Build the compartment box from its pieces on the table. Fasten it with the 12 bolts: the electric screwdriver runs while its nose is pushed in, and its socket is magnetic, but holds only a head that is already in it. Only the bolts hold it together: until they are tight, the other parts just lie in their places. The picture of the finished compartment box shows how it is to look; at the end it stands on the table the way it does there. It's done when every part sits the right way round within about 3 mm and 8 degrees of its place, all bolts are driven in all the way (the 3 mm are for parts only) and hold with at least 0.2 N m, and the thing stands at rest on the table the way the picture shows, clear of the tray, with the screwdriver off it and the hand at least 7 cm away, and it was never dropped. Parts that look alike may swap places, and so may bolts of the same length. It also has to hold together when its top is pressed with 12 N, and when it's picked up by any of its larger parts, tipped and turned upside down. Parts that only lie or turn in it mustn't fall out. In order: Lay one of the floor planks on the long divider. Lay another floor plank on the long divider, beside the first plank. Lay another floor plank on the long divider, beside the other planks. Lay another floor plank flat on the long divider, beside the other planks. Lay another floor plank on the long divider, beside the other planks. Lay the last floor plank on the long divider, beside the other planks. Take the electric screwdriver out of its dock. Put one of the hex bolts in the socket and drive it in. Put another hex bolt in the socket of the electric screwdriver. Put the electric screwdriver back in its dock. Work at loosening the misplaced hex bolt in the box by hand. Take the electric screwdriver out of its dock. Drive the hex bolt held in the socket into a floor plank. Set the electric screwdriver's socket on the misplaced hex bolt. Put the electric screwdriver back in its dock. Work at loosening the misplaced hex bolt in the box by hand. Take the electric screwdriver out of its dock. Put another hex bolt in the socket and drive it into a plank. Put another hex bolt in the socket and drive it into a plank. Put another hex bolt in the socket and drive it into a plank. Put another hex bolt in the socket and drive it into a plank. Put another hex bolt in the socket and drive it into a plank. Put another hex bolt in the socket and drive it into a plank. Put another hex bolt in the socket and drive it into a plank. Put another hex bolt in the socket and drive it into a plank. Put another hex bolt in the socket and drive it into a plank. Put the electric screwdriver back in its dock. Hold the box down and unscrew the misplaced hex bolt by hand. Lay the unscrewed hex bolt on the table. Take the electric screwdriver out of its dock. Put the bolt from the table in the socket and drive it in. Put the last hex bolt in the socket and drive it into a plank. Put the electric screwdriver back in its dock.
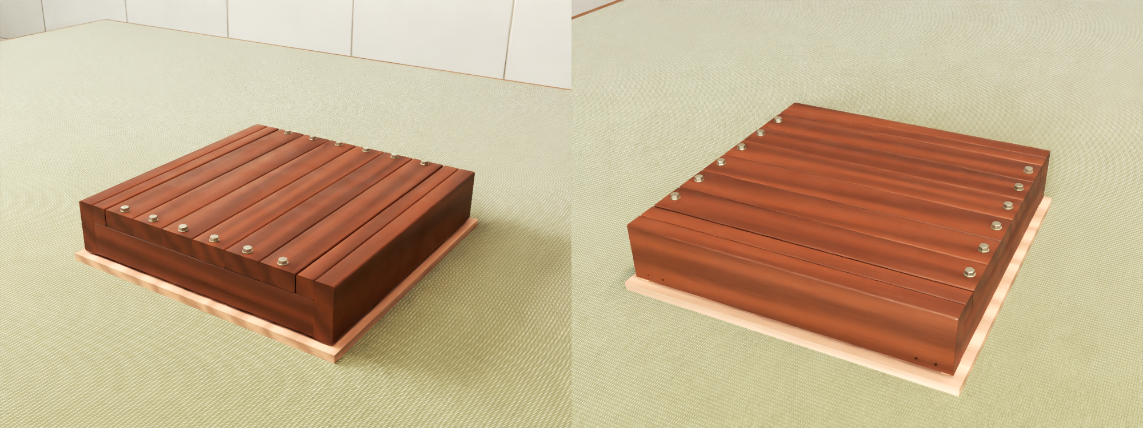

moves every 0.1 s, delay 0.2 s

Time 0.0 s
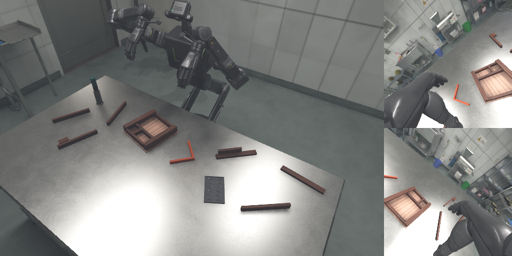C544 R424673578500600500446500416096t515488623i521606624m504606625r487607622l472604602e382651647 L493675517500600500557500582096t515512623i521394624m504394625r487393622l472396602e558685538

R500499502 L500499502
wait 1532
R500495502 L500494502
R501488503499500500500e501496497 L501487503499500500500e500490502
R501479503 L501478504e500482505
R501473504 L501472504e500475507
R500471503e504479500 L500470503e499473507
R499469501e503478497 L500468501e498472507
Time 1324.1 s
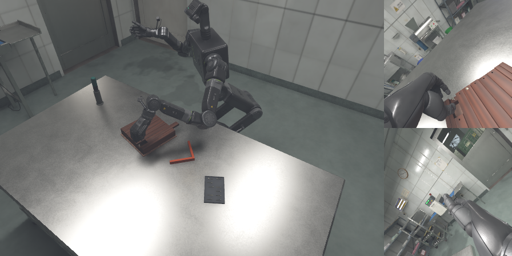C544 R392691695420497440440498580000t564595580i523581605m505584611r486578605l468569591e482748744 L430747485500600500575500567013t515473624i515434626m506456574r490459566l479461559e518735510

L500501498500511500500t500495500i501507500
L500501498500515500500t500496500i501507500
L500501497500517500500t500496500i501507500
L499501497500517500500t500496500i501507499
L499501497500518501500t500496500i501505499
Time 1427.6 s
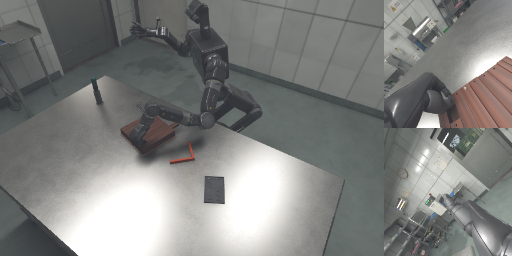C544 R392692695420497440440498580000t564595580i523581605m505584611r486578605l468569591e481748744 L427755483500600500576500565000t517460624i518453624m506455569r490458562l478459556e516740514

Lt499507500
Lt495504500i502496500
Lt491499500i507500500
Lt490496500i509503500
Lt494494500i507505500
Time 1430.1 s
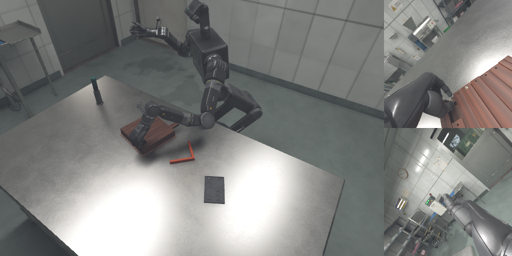C544 R392692694420497440440498580000t564595580i523581605m505584611r486578605l468569591e481748744 L428755482500600500576500566003t512467624i520442625m506455570r490458562l478459556e516740514

Lt504492499i498509498
Lt508489498i495513496
Lt510492499i495509497
hold
Li498503499
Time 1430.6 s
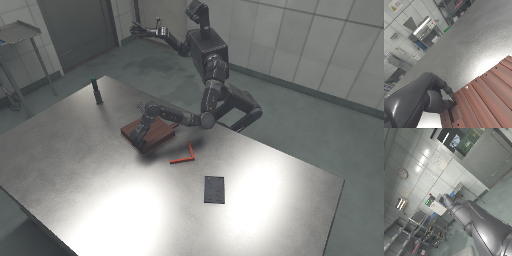C544 R392691694420497440440498580000t564595580i523581605m505584611r486578605l468569591e481748744 L428755482500600500575500566000t509460625i523450625m506455570r490458562l478459556e516740514

Lt505493497
Lt504492497i499501499
Lt504492496i499502498
Lt504491496i499503498
Li499503499
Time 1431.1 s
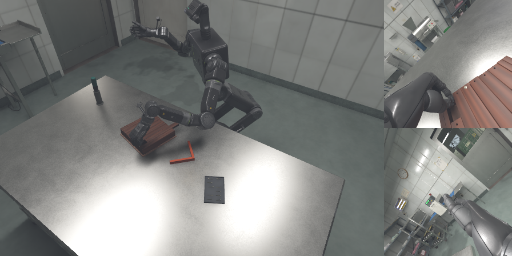C544 R392692695420497440440498580000t564595580i523581605m505584611r486578605l468569591e481748744 L428755483500600500576500565000t515460625i520454623m506455570r490458562l478459556e516740514

hold
Lt501502501i498492503
Lt502505500i498489502
Lt502506500i498487502
Lt500505500
Lt495502500i503497500
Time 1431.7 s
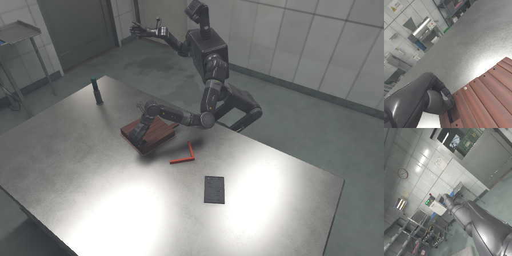C544 R392692695420497440440498580000t564595580i523581605m505584611r486578605l468569591e481748744 L427755483500600500576500565000t517464624i517448624m506455570r490458562l478459556e516740514

Lt491498500i507501500
Lt490495500i509504500
Lt494494500i505505500
Lt501493499i500507499
Lt507491499i496511498
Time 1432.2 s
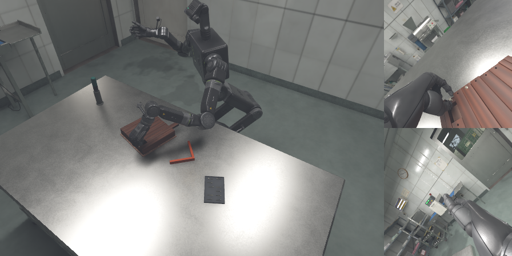C544 R392692694420497440440498580000t564595580i523581605m505584611r486578605l468569591e481748744 L428755482500600500575500566000t507464625i525443625m506455570r490458562l478459556e516740514

Lt509489498i495513496
Lt509493499i497506498
hold
Lt508492498i498504498
Lt505491497i498504498
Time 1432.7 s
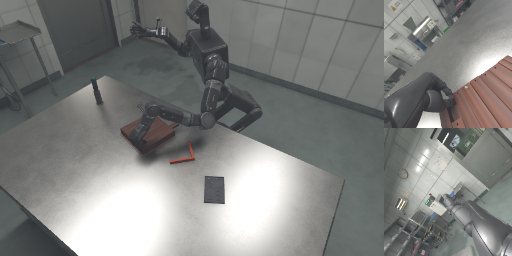C544 R392691695420497440440498580000t564595580i523581605m505584611r486578605l468569591e481748744 L428755483500600500576500566000t510461625i522451625m506455570r490458562l478459556e516740514

Lt503491496
Li499503498
Lt503491496i499504498
hold
hold
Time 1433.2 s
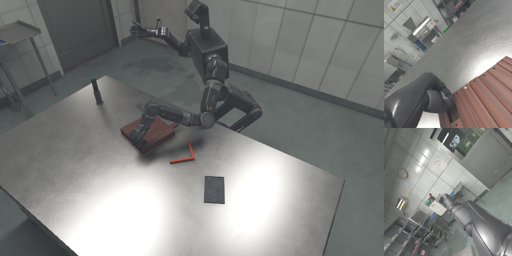C544 R392692695420497440440498580000t564595580i523581605m505584611r486578605l468569591e482748744 L427755483500600500576500565000t517460625i519453623m506455570r490458562l478459556e516740514

Lt500504500i498492502
Lt500507500i498489502
Li498489502
Lt497504501i502495501
Lt492500500i506500500
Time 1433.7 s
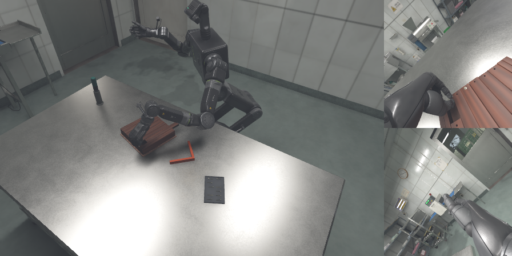C544 R392692695420497440440498580000t564595580i523581605m505584611r486578605l468569591e481748744 L427755483500600500576500565000t517465624i516445625m506455570r490458562l478459556e516740514

Lt490496500i509503500
Lt491495500i507504500
Lt498493500i502506500
Lt505491499i497510498
Lt508489498i494513496
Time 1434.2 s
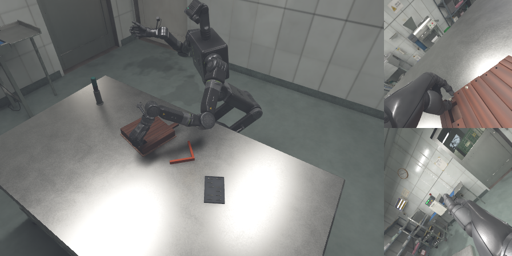C544 R392691694420497440440498580000t564595580i523581605m505584611r486578605l468569591e481748744 L428755482500600500575500566000t507464625i526444626m506455570r490458562l478459556e516740514

Lt510493499i496508498
Li498505498
Li499504498
Lt505491497i499503498
Lt503491496i498501498
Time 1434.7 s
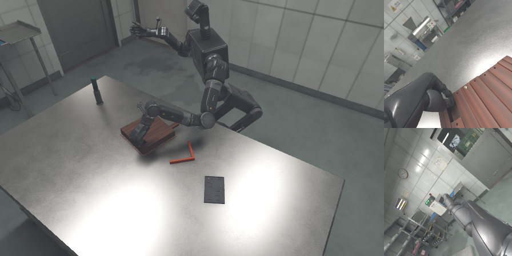C544 R392692695420497440440498580000t564595580i523581605m505584611r486578605l468569591e481748744 L428755483500600500576500565000t516461626i521455624m506455570r490458562l478459556e516740514

Lt503490496i498501498
Lt504490496i499501498
Lt504489496
Li500500499
Lt502500500i498489503
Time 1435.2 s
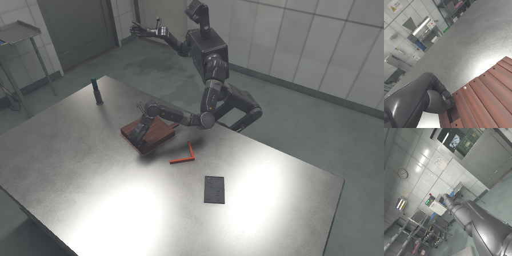C544 R392692695420497440440498580000t564595580i523581605m505584611r486578605l468569591e482748744 L427755483500600500576500565000t515462625i518457623m506455570r490458562l478459556e516740514

Lt502503500i498486503
Lt502505500i497485503
Lt500503499i499486502
Lt495501500i503488502
Lt491497500i507495500
Lt490495500i508502500
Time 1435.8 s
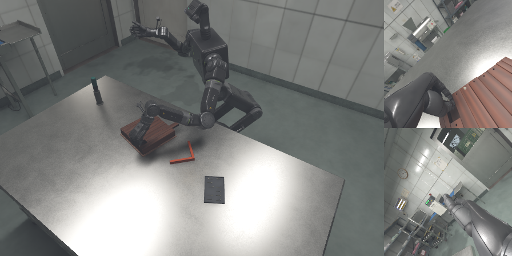C544 R392692695420497440440498580000t564595580i523581605m505584611r486578605l468569591e481748744 L427755483500600500576500565000t516467625i517449625m506455570r490458562l478459556e516740514

Lt495494499i504505499
Lt503492499i499508498
Lt507490498i496511497
Lt508490498i495511497
Lt509493499i497505498
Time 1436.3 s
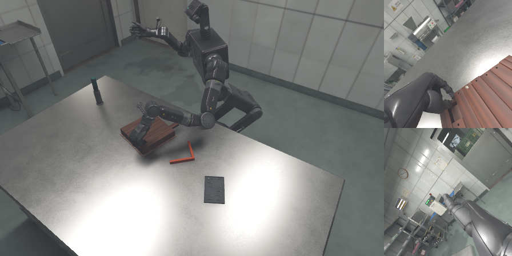C544 R392691694420497440440498580000t564595580i523581605m505584611r486578605l468569591e481748744 L428755482500600500575500566000t508461625i524448625m506455570r490458562l478459556e516740514

Lt509493499
Lt508492498i499502499
Lt504492497
Lt504491496i499502499
Li499502498
